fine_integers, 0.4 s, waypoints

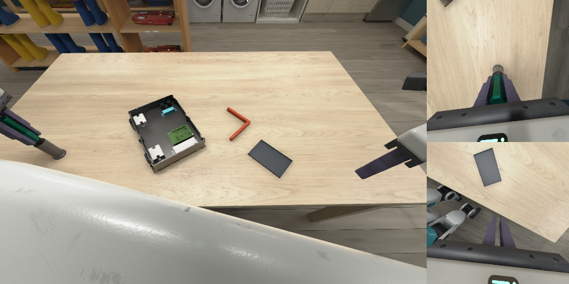R 370 -300 218, 0 1 -100, 57 -82 -1, 11. L 287 697 122, -1 -1 -100, -94 -35 1, 29. Base. Camera 138 17 575, 53 13 -84, 24 -97 0
36970,-30005,21778,-29905,-9435,-13,1073,28742,69671,12172,25749,-17820,13,2899,0,0,0

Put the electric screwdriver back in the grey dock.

36980,-30004,21766,-29905,-9436,-8,1073,28737,69736,11802,25775,-17841,24,14,-2,0,-1
